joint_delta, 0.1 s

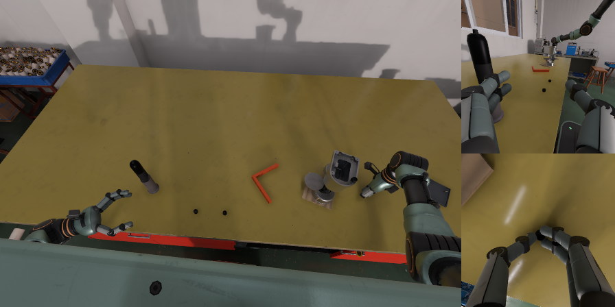R joints 21 29 51 28 -77 35, 482 -503 18, 0 0 -100, 60 -80 0, 5, tips 0 -11 145, 12 11 146, -12 11 146. L joints -20 41 57 144 -94 -43, 296 363 141, 42 -91 3, -91 -42 0, 89, tips 0 54 146, 12 -53 147, -12 -52 147. Torso joints 811. Base. Camera 122 7 799, 54 5 -84, 10 -100 0

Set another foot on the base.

R499500502500499501495t500508496i500494498m500494498 L500500500500500500501t500500500i500500500m500500500 B500500500
